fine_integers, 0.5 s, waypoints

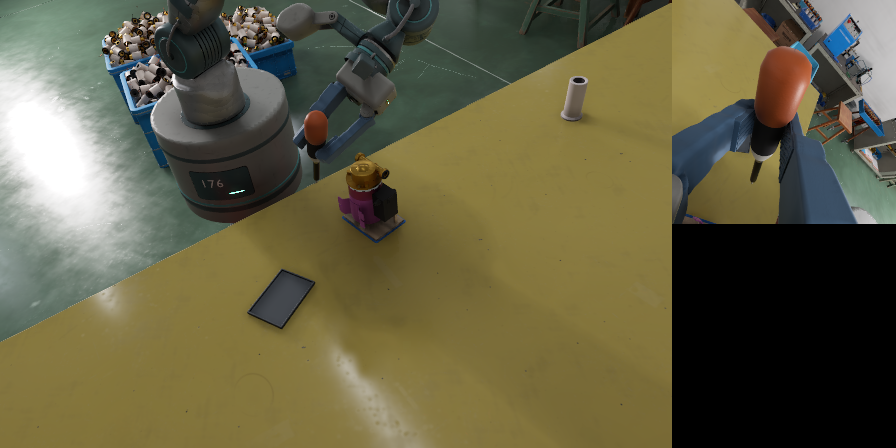R 487 280 306, 50 -71 -49, -60 -69 39, 28. Base. Camera 1142 394 781, -70 -10 -71, -1 99 -13
48739,28028,30605,21877,-5439,10011,2794,0,0,0

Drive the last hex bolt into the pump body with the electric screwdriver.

36915,34291,30758,22019,-6875,13865,0,7,-14,-1
